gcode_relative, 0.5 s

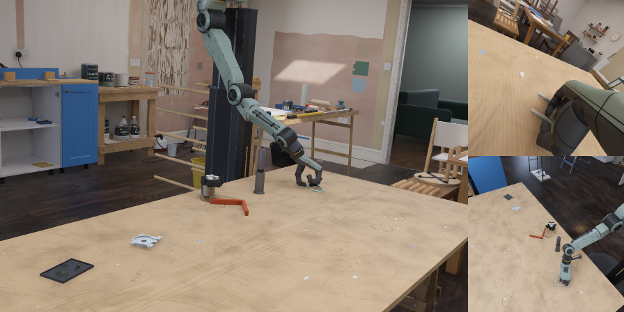R 55 614 -1, 0 0 -100, -77 64 0, 4, tips 22 39 128, 24 73 130, 8 52 89, -14 49 80. Base. Camera 1992 1700 615, -77 -60 -22, -63 78 7

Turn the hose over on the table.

G91 G1 X0.2 Y0.4 Z20.2 A0.1 B0.2 C-1.5 S4.4
M100 (thumb) 0.0 0.5 1.0
